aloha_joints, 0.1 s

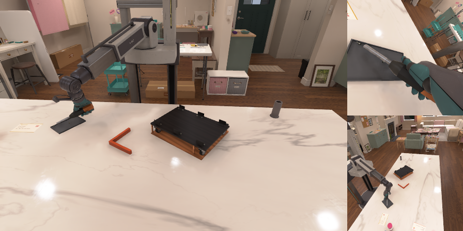R joints 21 74 168 -9 -93 136, 584 -228 21, 22 22 -95, -89 -35 -29, 0, tips 64 97 79, 21 45 86, 5 36 81, -11 33 76, -28 41 73. Torso joints 685. Base. Camera 1410 326 573, -85 -8 -52, -9 100 -1
[0.360, 1.292, 0.168, -0.161, -1.630, 2.372, 0.00, 0.064, 0.097, 0.079, 0.021, 0.045, 0.086, 0.005, 0.036, 0.081, -0.011, 0.033, 0.076, -0.028, 0.041, 0.073, 0.685, 0.000, 0.000, 0.000]

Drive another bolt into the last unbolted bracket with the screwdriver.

[0.382, 1.290, 0.159, -0.105, -1.563, 2.373, 0.00, 0.064, 0.095, 0.080, 0.022, 0.044, 0.081, 0.005, 0.035, 0.075, -0.011, 0.033, 0.072, -0.028, 0.041, 0.072, 0.685, 0.000, 0.000, 0.000]
